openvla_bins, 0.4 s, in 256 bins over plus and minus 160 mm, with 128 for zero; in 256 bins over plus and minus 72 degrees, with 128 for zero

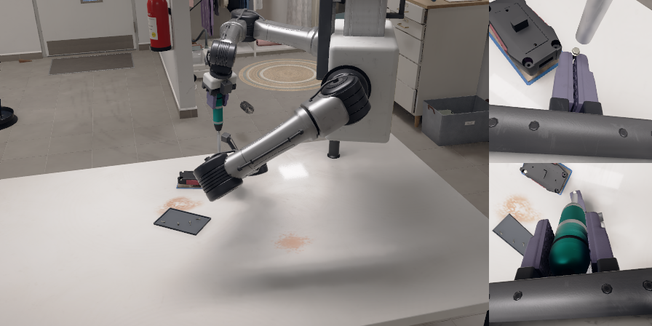R -88 -196 1782, -14 76 64, 81 -28 51, 32. L -74 12 1875, -61 7 79, 73 -32 60, 2. Base. Camera 948, -2 -89 -46

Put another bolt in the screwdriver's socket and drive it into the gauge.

127 133 132 128 128 128 0 128 128 128 128 128 128 0 128 128 128
